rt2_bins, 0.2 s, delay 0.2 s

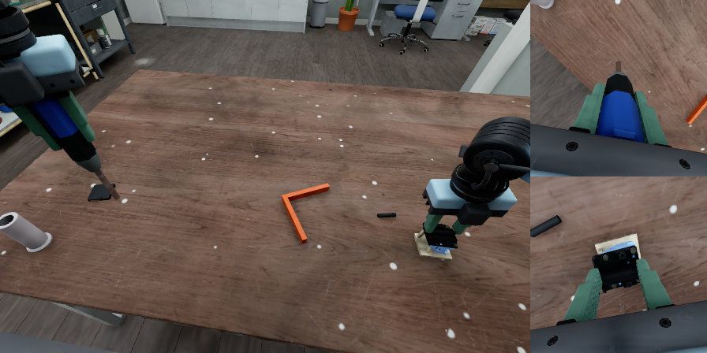R 502 -316 837, 0 -15 -99, -1 -99 15, 42. L 441 330 1047, 0 0 -100, 58 -81 0, 33. Base. Head 8 48. Camera 207 11 1266, 66 9 -74, 14 -99 0

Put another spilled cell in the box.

0 128 128 127 138 128 128 181 128 128 128 128 128 128 255 128 128 128 128 128
